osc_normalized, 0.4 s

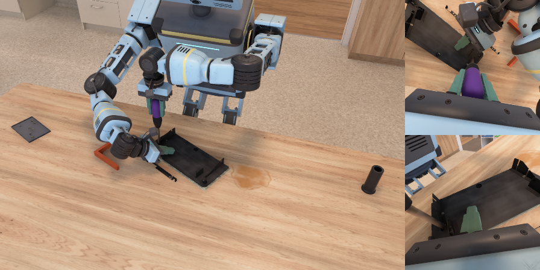R 442 -17 33, -65 55 -52, 64 77 0, 0. L 406 -78 176, 1 0 -100, 0 -100 0, 34. Base. Camera 1341 382 942, -73 -22 -65, -30 95 1

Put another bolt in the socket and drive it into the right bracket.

[0.000, 0.000, 0.000, 0.000, 0.000, 0.000, 1.00, 0.001, -0.013, 0.000, 0.000, 0.000, 0.000, 0.54, 0.000, 0.000, 0.000]
